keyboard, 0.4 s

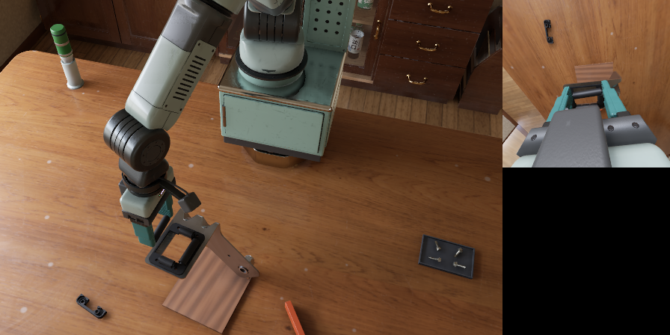R -165 776 518, -1 100 0, 37 0 93, 57. Camera 1002, 1 77 64, 100 -1 0

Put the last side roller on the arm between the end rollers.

> d7 f7 s7 e3 x7
